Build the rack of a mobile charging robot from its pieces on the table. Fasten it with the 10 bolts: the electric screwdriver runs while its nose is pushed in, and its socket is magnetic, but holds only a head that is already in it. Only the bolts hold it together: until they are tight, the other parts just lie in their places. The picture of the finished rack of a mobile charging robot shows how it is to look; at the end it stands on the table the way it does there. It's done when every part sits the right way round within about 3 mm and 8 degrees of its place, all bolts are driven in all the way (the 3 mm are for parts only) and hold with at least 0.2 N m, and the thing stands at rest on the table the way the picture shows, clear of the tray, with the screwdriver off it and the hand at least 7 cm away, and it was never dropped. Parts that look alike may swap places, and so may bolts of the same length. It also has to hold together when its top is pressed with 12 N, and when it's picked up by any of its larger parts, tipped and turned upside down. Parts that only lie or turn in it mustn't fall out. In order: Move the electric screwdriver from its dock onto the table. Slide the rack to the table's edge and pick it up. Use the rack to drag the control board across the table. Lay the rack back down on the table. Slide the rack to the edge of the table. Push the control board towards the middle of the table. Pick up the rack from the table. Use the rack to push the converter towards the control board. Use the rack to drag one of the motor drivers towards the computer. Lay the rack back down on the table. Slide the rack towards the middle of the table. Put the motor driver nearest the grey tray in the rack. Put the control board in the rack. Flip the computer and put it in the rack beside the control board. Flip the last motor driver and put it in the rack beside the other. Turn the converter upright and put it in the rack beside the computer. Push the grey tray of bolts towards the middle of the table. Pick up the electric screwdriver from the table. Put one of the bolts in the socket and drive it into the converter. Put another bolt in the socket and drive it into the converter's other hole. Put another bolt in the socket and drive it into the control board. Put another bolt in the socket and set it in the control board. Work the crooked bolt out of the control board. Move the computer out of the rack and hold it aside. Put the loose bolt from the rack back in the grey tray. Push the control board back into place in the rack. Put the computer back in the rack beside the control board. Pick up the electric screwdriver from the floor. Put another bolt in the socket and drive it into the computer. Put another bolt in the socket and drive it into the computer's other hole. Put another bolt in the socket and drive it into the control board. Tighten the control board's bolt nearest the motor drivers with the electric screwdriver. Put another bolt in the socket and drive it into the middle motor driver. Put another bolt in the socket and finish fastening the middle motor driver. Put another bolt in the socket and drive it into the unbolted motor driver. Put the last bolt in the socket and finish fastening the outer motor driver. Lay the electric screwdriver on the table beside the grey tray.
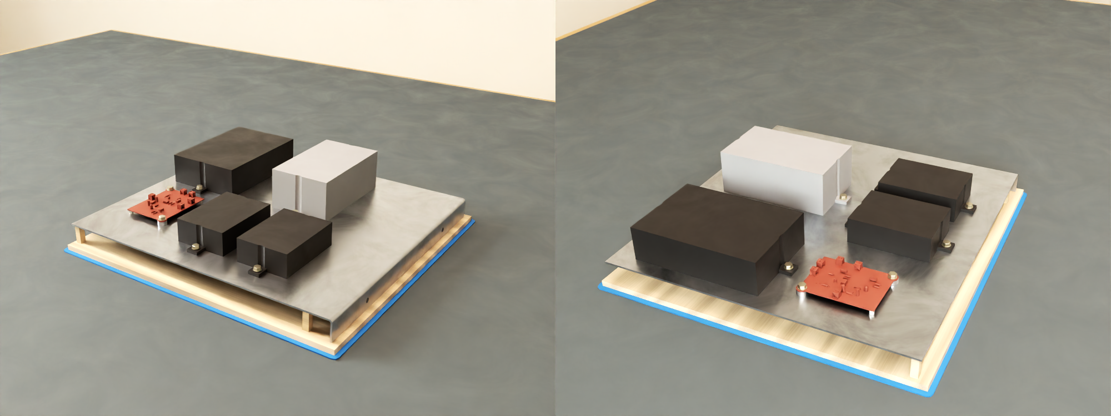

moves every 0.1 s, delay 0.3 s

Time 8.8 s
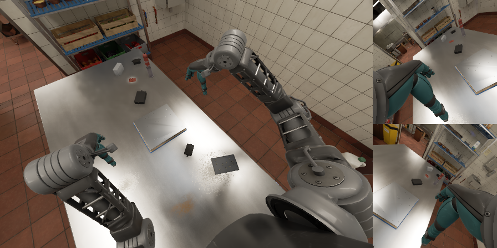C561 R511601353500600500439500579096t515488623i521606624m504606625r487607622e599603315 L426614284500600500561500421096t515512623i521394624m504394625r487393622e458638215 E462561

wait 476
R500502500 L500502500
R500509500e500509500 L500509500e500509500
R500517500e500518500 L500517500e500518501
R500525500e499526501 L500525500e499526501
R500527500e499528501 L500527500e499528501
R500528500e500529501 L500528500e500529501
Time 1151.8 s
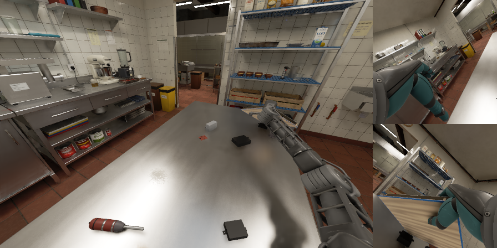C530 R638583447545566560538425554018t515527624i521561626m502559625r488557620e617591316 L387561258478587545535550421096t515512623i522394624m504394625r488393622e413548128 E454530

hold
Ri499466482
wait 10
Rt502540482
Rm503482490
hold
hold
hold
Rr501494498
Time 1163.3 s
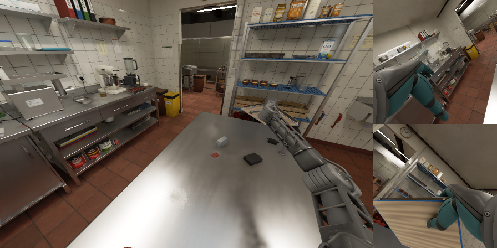C530 R638580443548561563535421550019t515520625i521554624m505553624r488552620e617592313 L386562257478587545535550421096t515512623i522394624m504394625r488393622e411550126 E454530

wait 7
Rt505550478
hold
hold
hold
hold
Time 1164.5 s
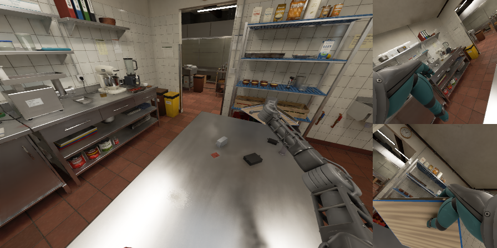C530 R638580443548561563535421550019t515520625i521554624m505553624r488552620e617592313 L386562257478587545535550421096t515512623i522394624m504394625r488393622e411550126 E454530

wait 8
Rm500495497
hold
hold
hold
hold
Ri498475486
hold
hold
hold
hold
hold
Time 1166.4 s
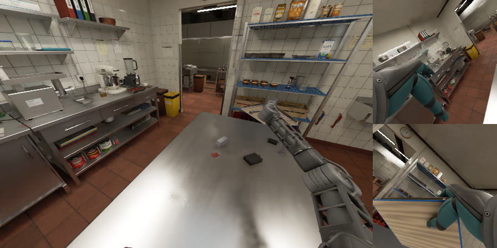C530 R638580443548561563535421550019t516520625i521554625m505554624r488552620e617592313 L386562257478587545535550421096t515512623i522394624m504394625r488393622e411550126 E454530

Rt504550478
Rm500495498
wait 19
Ri498476486
hold
hold
R504498500
R511504499
R518510498501500498500t503550477
R523513497
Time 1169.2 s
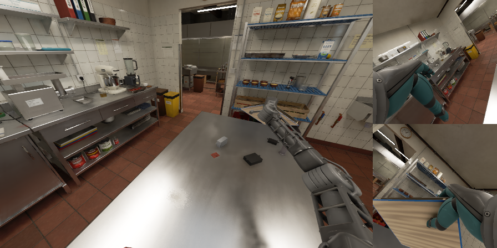C530 R638580443548561563535421550019t516520625i521554625m505554624r488552620e617592313 L386562257478587545535550421096t515512623i522394624m504394625r488393622e411550126 E454530

R525512497501501499500
R525512497501501499500
R524512497
R523512497501500498500
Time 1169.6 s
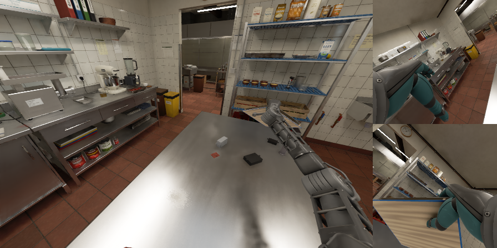C530 R642584444548562562535421551019t516520625i522554625m505554624r488552620e615596313 L384562257478587545535550421096t515512623i522394624m504394625r488393622e410550127 E454530

R523512497
R524513497501501498500
R523514498501501499500
R520514499
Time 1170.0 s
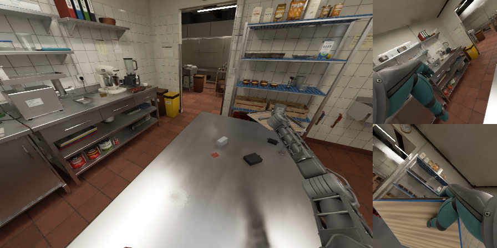C531 R652595441548563561535422552019t516520625i522554625m505554624r488552620e616604310 L385566254478587545535550421096t515512623i522394624m504394625r488393622e411554124 E454530

R516514500501500499500
R513514501
R510514501501500499500
R507513501
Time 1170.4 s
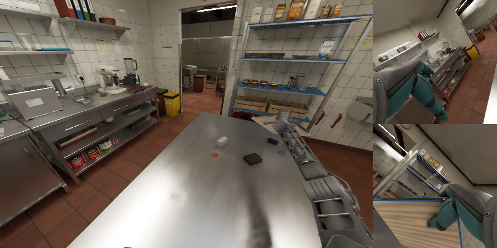C530 R664599439548564560537423553019t516520625i522554625m505554624r488552620e618601309 L386562257479587545535550421096t515512623i522394624m504394625r488393622e411550126 E454530

R504511501t504550477
R502510501e500501500
R500508502
R501506501501500499500
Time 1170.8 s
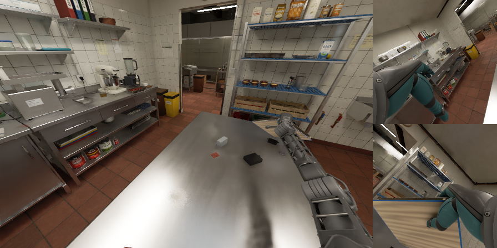C531 R665610439547565559537424554019t515520625i522554625m505554624r488552620e616606309 L385566254478587545535550421096t515512623i522394624m504394625r488393622e411554124 E454530

R501506501500500500500
R501501501498500502500
R501498502496500504500
R501497502495500505500
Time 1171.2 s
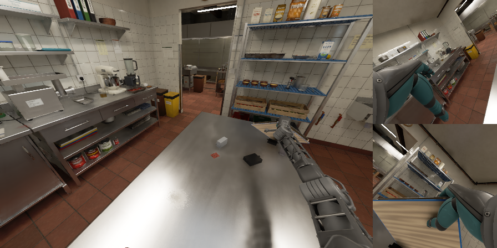C531 R666617440547565559537424554019t516520625i522555625m505554625r488553620e615608309 L385567254478587545535550421096t515512623i522394624m504394625r488393622e411554124 E454530

R501498501495499505500
R500499501495499505500
R501499501496500504500
Rr501493497
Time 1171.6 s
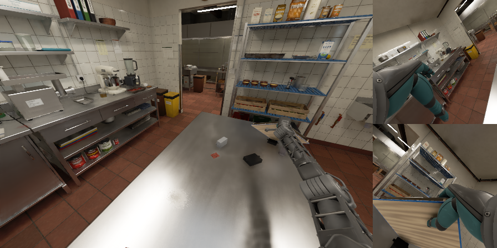C531 R666618440544570556540429558019t515521625i522555625m505554625r488553620e615605310 L385567254478587545535550421096t515512623i522394624m504394625r488393622e411554124 E454530

R499500499t505548478
hold
Rr500493497
hold
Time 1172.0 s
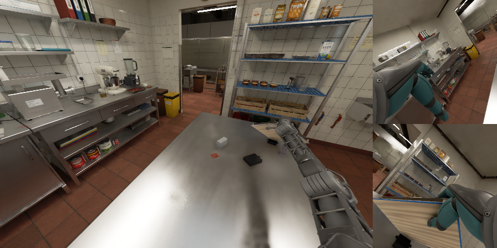C531 R666617440541574554542433561019t515522624i522556625m505555625r488554620e615602311 L385567254478587545535550421096t515512623i522394624m504394625r488393622e411554124 E454530

hold
hold
hold
hold
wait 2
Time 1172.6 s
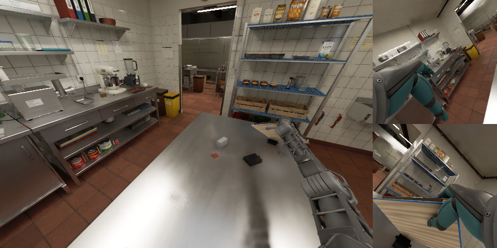C531 R666617440541574554542432561019t515522625i522556625m505555625r487553621e615603311 L385567254478587545535550421096t515512623i522394624m504394625r488393622e411554124 E454530

hold
hold
Rr501492497
hold
hold
hold
Rr502492496
Rt506548478
hold
Rr500493497
Rr500494497
Rr500493497
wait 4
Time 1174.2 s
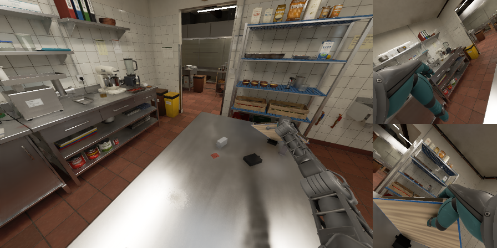C531 R666618440541574554542432561019t515522625i522556625m505555625r488554620e615603311 L385567254478587545535550421096t515512623i522394624m504394625r488393622e411554124 E454530

hold
hold
hold
hold
hold
hold
hold
hold
Rr501492496
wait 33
Rr502492496
hold
Rr501493497
Rr501494497
hold
Rr501493497
Rr500494497
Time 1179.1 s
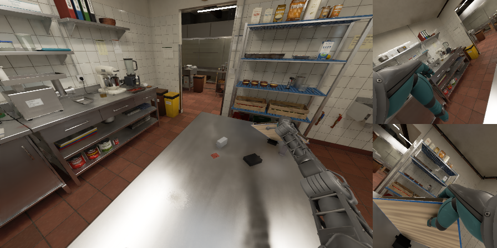C531 R666617440542574554542432561019t515522625i522556625m505555625r489554620e615603311 L385567254478587545535550421096t515512623i522394624m504394625r488393622e411554124 E454530

Rm500492496
hold
hold
hold
Ri498474486m500493497
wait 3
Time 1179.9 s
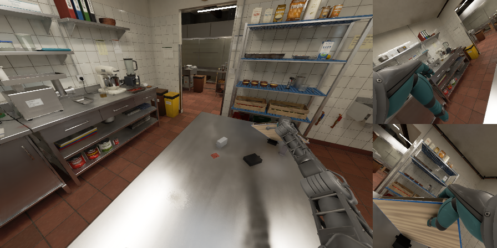C531 R666618440541574554542432561019t515522625i522556625m505555624r488554620e615603311 L385567254478587545535550421096t515512623i522394624m504394625r488393622e411554124 E454530

Ri499474486
hold
hold
hold
hold
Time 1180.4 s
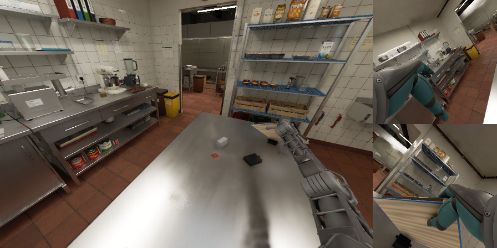C531 R666618440541574554542432561019t515522625i520556625m504555624r488554620e615603311 L385567254478587545535550421096t515512623i522394624m504394625r488393622e411554124 E454530

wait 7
Rt506548477
hold
hold
hold
hold
hold
R494500502497501503500r501495498
R489500504497502503500
R484499504497502504500
R482499503497502504500t507548478r500495498
R482499503497502504500
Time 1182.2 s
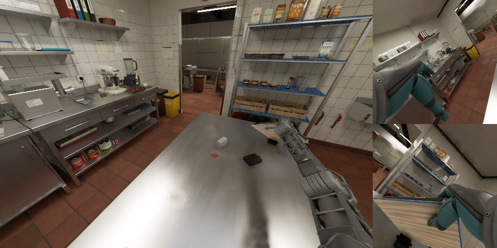C531 R665618440541574553543433561019t515523624i521556625m504556625r489555620e615602311 L385567254478587545536550421096t515512623i522394624m504394625r488393622e411554124 E454530

R484496503497502504500
R484493503497502504500r500495498
R483494502
R483495501498502503500r501494498
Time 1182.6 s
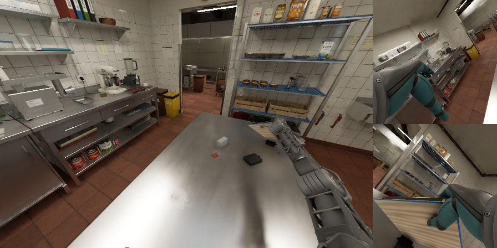C531 R659618441542576549546435561019t516522624i521556625m504556625r489554620e613602313 L385567254478587545535550421096t515512623i522394624m504394625r488393622e411554124 E454530

R483495501498502503500m500492496
R483494501498502503500
R483494500498501503500
R483495499498502503500
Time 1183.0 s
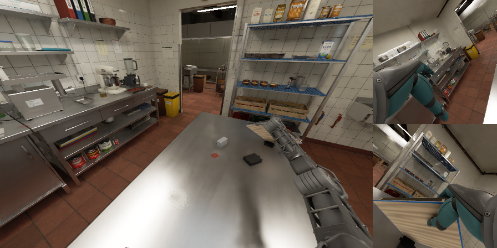C531 R652617442541578546550438561019t515523624i521556625m504556625r489555620e611602314 L385567254478587545535550421096t515512623i522394624m504394625r488393622e411554124 E454530

R484495499498502503500
R489495500
hold
hold
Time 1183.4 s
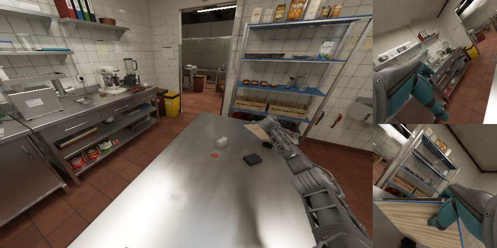C531 R646616441541580543552440561018t516523624i521557625m504556625r489555621e610603315 L385567254478587545535550421096t515512623i522394624m504394625r488393622e411554124 E454530

hold
hold
hold
hold
hold
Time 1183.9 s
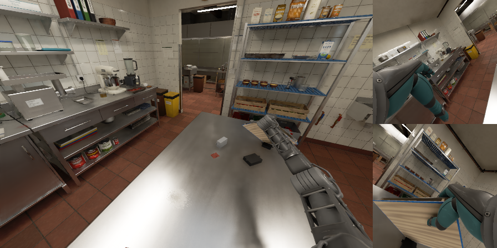C531 R644615441541581543553441561018t516523624i521557625m504556625r489555621e609603315 L385567254478587545535550421096t515512623i522394624m504394625r488393622e411554124 E454530

Rt506547478
hold
hold
hold
hold
hold
hold
hold
hold
hold
hold
hold
hold
hold
hold
hold
hold
hold
hold
hold
hold
hold
Rm501491496
hold
hold
hold
hold
hold
hold
hold
hold
hold
hold
hold
hold
hold
hold
hold
hold
hold
Rm500490495
hold
hold
hold
hold
hold
hold
hold
hold
hold
hold
hold
hold
hold
Ri498474486
hold
hold
hold
hold
Rr500493497
hold
hold
hold
hold
hold
hold
hold
hold
Rt505547478
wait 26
R497496496499499503500
R495493490498498505500
R495491485497497505500
R497491483497497505500
R499491483497496505500
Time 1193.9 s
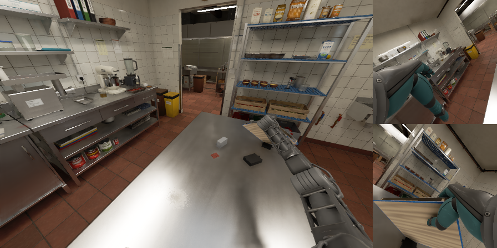C531 R644615441540581543554442561018t516523624i521557625m504556625r489555621e610603314 L385567254478587545535550421096t515512623i522394624m504394625r488393622e411554124 E454530

R501492484497495505500
R503492484497495504500
R503492484497495504500
R504492485497495504500t504546479
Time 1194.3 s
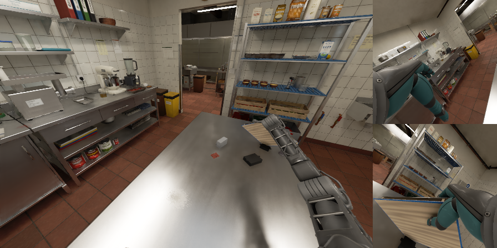C531 R642613434534584542554446565018t516523624i521557625m504556625r489555621e614608309 L385567254478587545535550421096t515512623i522394624m504394625r488393622e411554124 E454530

R504493485497495503500r500493497
R505493486497495503500t503546479
R505494486497494503500
R505494487497494503500r501493497
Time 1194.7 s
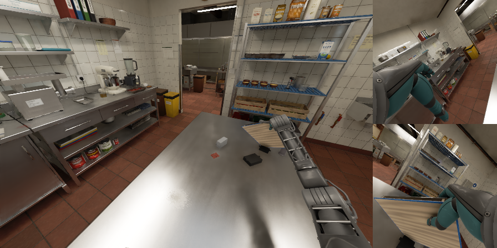C531 R643611428526587542551450570018t517523624i521557625m504556625r489555620e616614305 L385567254478587545535550421096t515512623i522394624m504394625r488393622e411554124 E454530

R505495488496495502500r501492496
R504495492497497501500
hold
hold
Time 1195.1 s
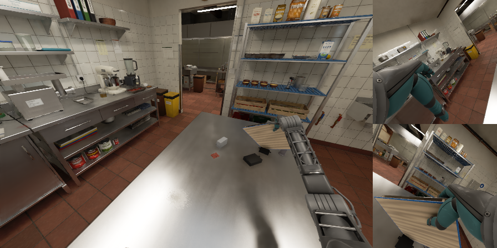C531 R645610422520589542546454576018t517524624i521557625m504556625r488554621e617617301 L385567254478587545535550421096t515512623i522394624m504394625r488393622e411554124 E454530

Rt502546479
hold
hold
hold
Rt501545479
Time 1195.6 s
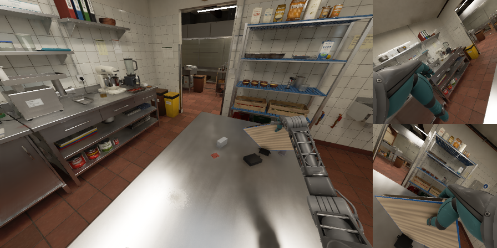C531 R646610420518589541545456578018t517524624i521558625m504556625r488554620e618618300 L385567254478587545535550421096t515512623i522394624m504394625r488393622e411554124 E454530

hold
hold
Rm501489494
hold
hold
hold
Rt500545479
hold
hold
hold
hold
hold
hold
hold
hold
hold
hold
Rt499545479
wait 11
Rt499545479
hold
hold
hold
hold
hold
hold
Rt498545479
hold
hold
hold
hold
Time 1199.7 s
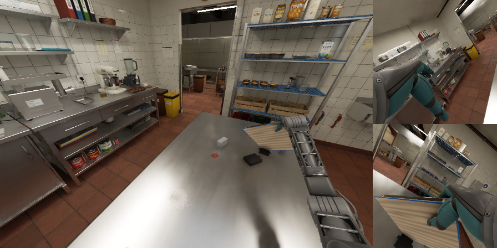C531 R646610420518589541545456578018t516523624i521557625m505556625r488554620e618618300 L385567254478587545535550421096t515512623i522394624m504394625r488393622e411554124 E454530

hold
hold
hold
hold
hold
hold
Rr501491496
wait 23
Ri498472485
Rm499488493
hold
Rm500488494r502490495
Rm502489494
Rr501491496
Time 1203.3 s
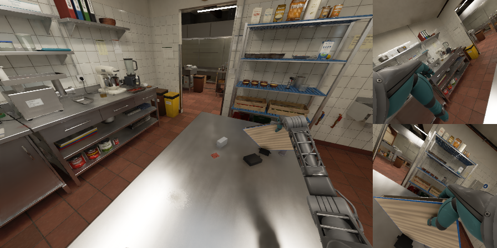C531 R646610420518590541545456578018t515523624i521557625m503556625r488554621e618618300 L385567254478587545535550421096t515512623i522394624m504394625r488393622e411554124 E454530

Rr501492496
Rt499545480
hold
Rr500492496
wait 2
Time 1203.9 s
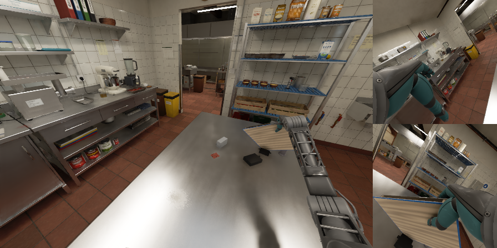C531 R646610420518590541545456578018t515523624i521557625m504556625r489555621e618618300 L385567254478587545535550421096t515512623i522394624m504394625r488393622e411554124 E454530

Rr501491496
hold
hold
hold
Rr500492496
hold
Rr501491496
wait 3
R501497496498498500500r500492496
R503497492498495500500
R505496489498493500500
R506496488498492499500r501491496
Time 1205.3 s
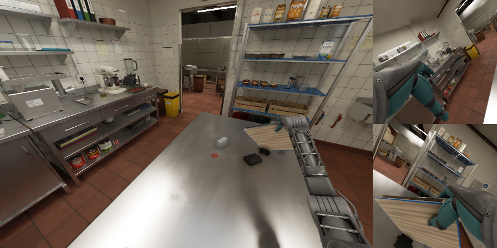C531 R646610420518590541545456578018t515523624i521557625m504556625r489555621e618618300 L385567254478587545535550421096t515512623i522394624m504394625r488393622e411554124 E454530

R506496488497492499500
R505495488497493499500
R506495488498493499500
R506496488498493499500
